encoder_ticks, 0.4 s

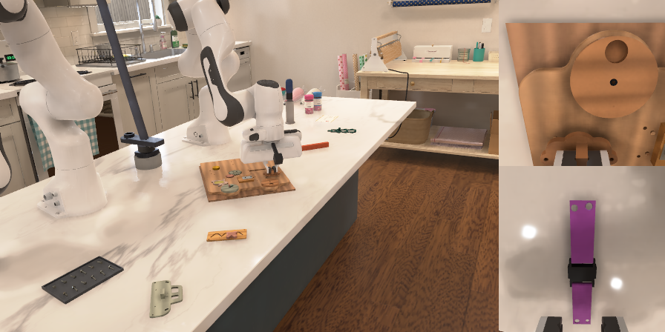R joints -80 19 0 149 1 12 -191, 132 -784 39, 0 0 -100, 94 34 0, 29. L joints 67 35 -30 123 34 30 -36, 513 37 47, 0 0 -100, -75 -67 0, 7. Camera 1167 -1151 567, -50 80 -35, 86 51 -6
1136,2266,2046,3742,2054,2187,-122,29,2816,2447,1711,3445,2436,2394,1638,7

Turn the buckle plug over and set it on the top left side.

1133,2315,2049,3730,2052,2149,-121,29,2806,2458,1724,3443,2446,2383,1631,0
